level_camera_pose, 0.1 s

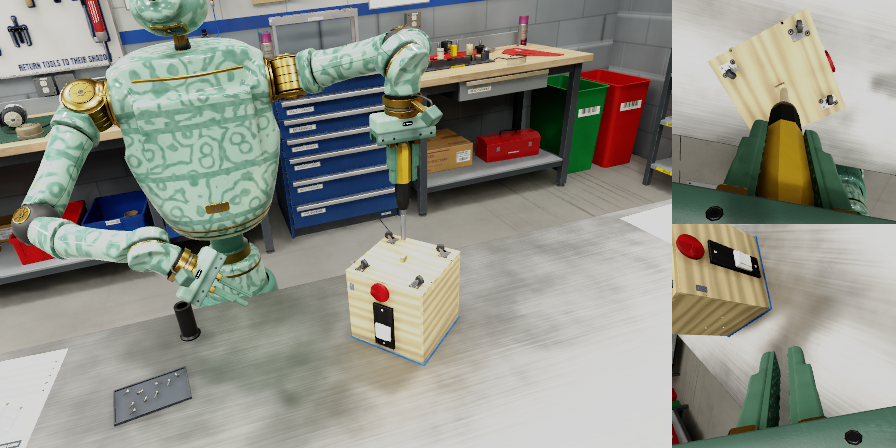R -241 569 806, 76 65 6, -48 61 -63, 9. L 95 353 859, -2 100 2, -97 -1 -26, 28. Base. Camera 730, -4 46 89, 100 9 0
R440642451576565506452561437009 L524588465498600502403499474028 B500500500

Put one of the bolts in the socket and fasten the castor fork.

R429647447562578505430559460009 L536589464499600501404499474000
